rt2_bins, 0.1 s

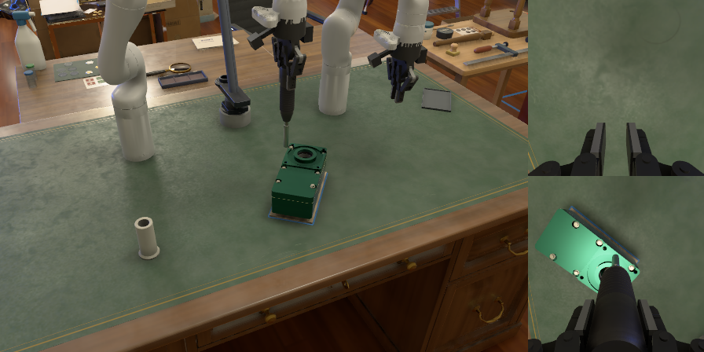R 362 2 316, 1 -1 -100, -100 0 -1, 35. L 385 318 221, 0 0 -100, -99 16 0, 17. Camera 1319 -482 829, -73 32 -60, 40 91 0

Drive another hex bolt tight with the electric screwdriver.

0 121 134 128 128 128 128 179 128 128 128 128 128 128 203
